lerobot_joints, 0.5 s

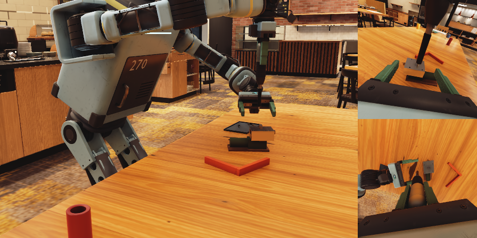R joints 126 -2 -82 67 96 -102 39, 520 60 280, -1 -1 -100, 52 -85 0, 32. L joints 71 48 -69 108 97 -12 138, 517 60 107, 42 -87 -25, -90 -43 0, 92. Torso joints 402. Base. Camera 853 -1081 369, -48 85 -24, 87 49 -1
{"right_j1.pos": 125.7, "right_j2.pos": -1.9, "right_j3.pos": -81.6, "right_j4.pos": 67.1, "right_j5.pos": 95.5, "right_j6.pos": -101.5, "right_j7.pos": 38.6, "right_grip.pos": 29, "left_j1.pos": 70.5, "left_j2.pos": 48.1, "left_j3.pos": -69.4, "left_j4.pos": 108.4, "left_j5.pos": 97.4, "left_j6.pos": -11.8, "left_j7.pos": 138.3, "left_grip.pos": 83, "t1.pos": 402.4, "forward.pos": 0.0, "left.pos": 0.0, "turn_left.pos": 0.0}

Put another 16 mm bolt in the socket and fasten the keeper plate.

{"right_j1.pos": 124.8, "right_j2.pos": 0.4, "right_j3.pos": -82.2, "right_j4.pos": 66.6, "right_j5.pos": 94.7, "right_j6.pos": -101.1, "right_j7.pos": 35.6, "right_grip.pos": 0, "left_j1.pos": 73.2, "left_j2.pos": 41.4, "left_j3.pos": -70.4, "left_j4.pos": 103.8, "left_j5.pos": 70.5, "left_j6.pos": -25.2, "left_j7.pos": 164.5, "left_grip.pos": 83, "t1.pos": 402.2, "forward.pos": 0.0, "left.pos": -0.2, "turn_left.pos": 0.0}
